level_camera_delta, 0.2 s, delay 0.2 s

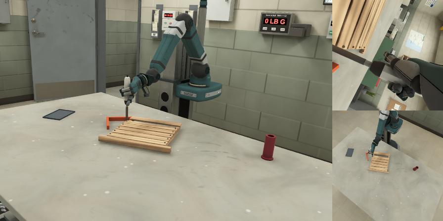R -215 340 1317, -92 33 -21, 19 -10 -98, 0, tips 65 96 79, 21 32 68, 4 34 58. Base. Camera 501, 2 29 96, 100 -6 0

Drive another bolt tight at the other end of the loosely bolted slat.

R500500500500500500500t499500501i501502495m501505496
